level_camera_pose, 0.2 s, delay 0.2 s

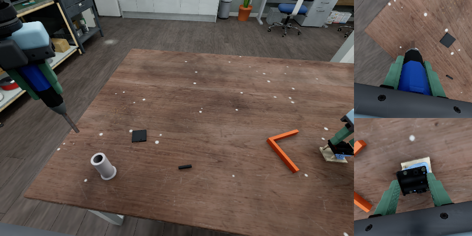R 537 427 283, 0 100 0, 99 0 -11, 48. L -284 216 275, 0 100 0, 88 0 47, 33. Base. Head 8 48. Camera 1263, 0 74 67, 100 0 0
R634607321500600500599500489048 L429554319500600500588500547033 B500500500 E500500

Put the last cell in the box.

R622602320500600500600500491060 L429554319500600500588500547000
